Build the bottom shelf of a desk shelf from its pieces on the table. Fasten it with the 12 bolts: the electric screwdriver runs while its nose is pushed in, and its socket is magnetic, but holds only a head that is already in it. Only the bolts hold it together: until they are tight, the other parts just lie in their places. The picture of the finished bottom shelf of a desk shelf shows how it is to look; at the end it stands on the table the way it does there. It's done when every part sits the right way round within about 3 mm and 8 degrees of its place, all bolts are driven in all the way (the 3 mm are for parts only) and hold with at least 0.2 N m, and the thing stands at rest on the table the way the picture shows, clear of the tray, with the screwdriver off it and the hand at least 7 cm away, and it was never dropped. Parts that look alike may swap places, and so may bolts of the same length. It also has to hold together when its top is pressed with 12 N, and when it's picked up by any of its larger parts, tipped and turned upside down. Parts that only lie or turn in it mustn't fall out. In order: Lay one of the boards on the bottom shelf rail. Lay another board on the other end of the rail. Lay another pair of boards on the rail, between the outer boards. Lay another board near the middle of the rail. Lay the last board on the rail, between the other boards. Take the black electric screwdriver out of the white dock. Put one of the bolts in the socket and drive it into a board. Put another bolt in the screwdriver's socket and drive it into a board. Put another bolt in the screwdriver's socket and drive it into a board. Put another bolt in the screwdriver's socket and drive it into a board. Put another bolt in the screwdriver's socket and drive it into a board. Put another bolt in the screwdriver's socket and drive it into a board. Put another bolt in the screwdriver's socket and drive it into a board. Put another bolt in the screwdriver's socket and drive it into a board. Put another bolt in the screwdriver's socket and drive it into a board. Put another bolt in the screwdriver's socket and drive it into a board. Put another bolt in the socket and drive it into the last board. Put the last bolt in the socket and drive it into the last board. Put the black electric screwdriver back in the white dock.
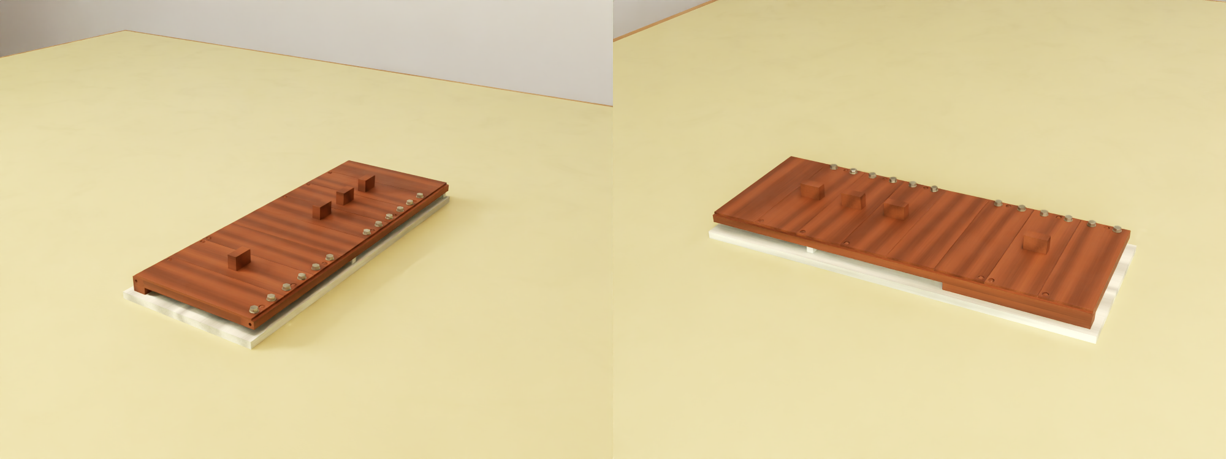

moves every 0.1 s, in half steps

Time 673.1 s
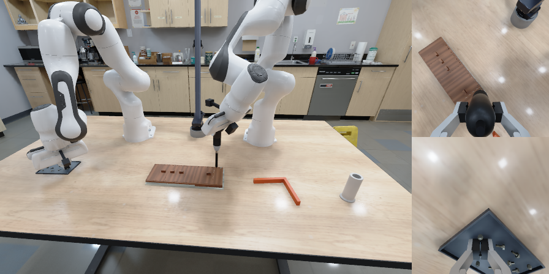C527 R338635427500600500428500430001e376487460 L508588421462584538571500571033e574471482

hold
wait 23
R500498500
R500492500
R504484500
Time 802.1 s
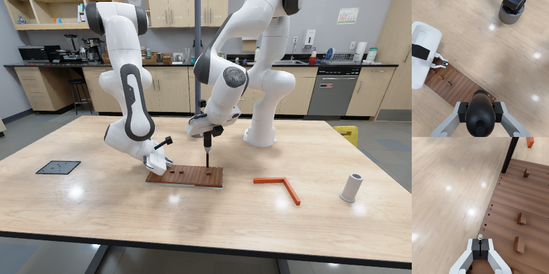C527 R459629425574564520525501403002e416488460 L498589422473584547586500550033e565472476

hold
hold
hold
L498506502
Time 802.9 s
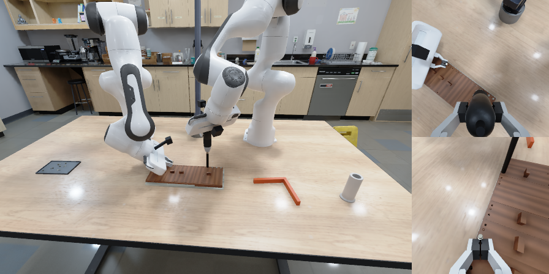C527 R459629425574564520525501403002e416488460 L498590422473584546586500550033e565472476

hold
hold
hold
L500506502
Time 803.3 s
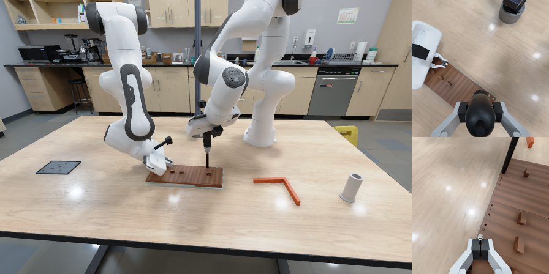C527 R459629425574564520525501403002e416488460 L498590422473584547586500550033e565473476

hold
hold
hold
hold
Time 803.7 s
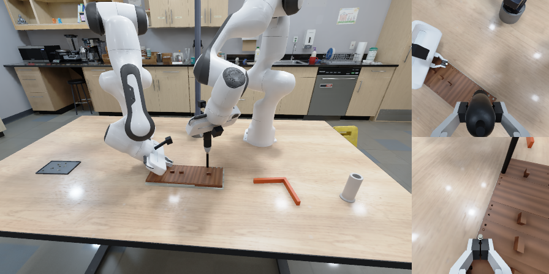C527 R459629425574564520525501403002e416488460 L498590422473584546586500550033e565472476

hold
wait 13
L500500502
L500496502
L500490500
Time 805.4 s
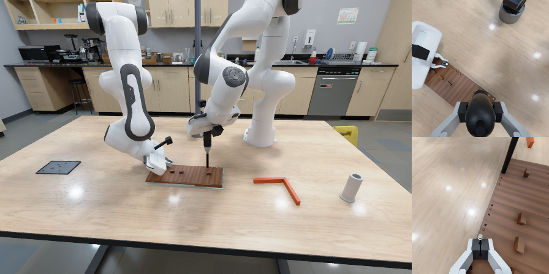C527 R459629425574564520525501403002e416488460 L498589422473585546586500550033e565472476

L500484500
L500474498
R500506500 L500470498
L500474498
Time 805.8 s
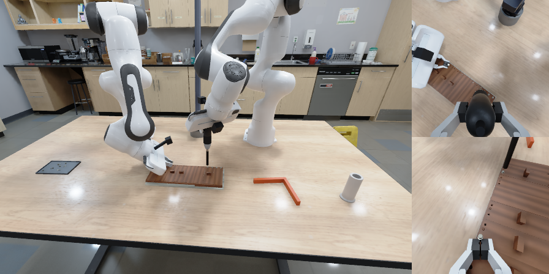C527 R459629425574564520525501403002e416488460 L498585422473585546586500550033e567472478

L500480500
L500488500
hold
hold
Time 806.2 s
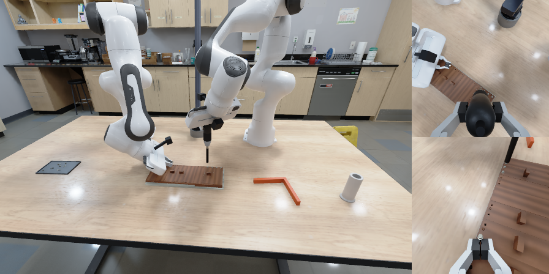C527 R459629425574564520525501403002e416488460 L498583422473584546586500550033e568472479

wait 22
R500502500 L500496500
R500494500 L500490500
R504482500500502498500 L498480500
R512468495499506492500 L496468500
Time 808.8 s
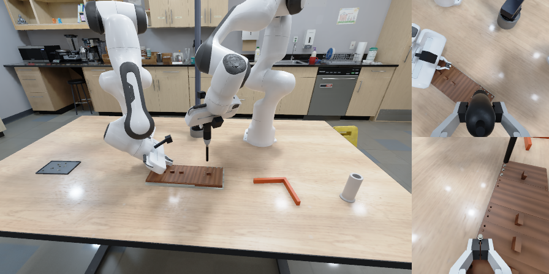C527 R459627425575563519524500403002e415487461 L498580422473584546587500550033e569471480

R521462488500510482500 L490456497500494500500
R534460477501518470500 L479444492500484500500
R546462470504524459500 L461442487500474500500
R549462467506524453500 L440446483500464500500
